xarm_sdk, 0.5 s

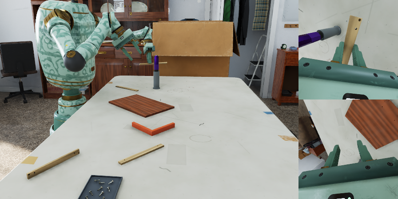R 457 -228 270, 57 9 -82, -81 -12 -58, 46. L 475 244 154, 13 -36 -92, -30 87 -38, 23. Base. Camera 687 -1555 458, -11 95 -30, 99 12 -1
right.set_servo_cartesian([457.4, -227.6, 270.3, -144.6, 0.3, -81.5])
right.set_gripper_position(357)
left.set_servo_cartesian([474.9, 243.7, 153.8, -157.4, 0.1, -161.0])
left.set_gripper_position(180)
base.move(0.0, 0.0, 0.0)

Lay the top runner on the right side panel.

right.set_servo_cartesian([468.2, -185.4, 294.6, -126.3, 0.3, -54.4])
left.set_servo_cartesian([449.1, 168.4, 206.2, -136.4, 0.1, -167.0])
left.set_gripper_position(0)
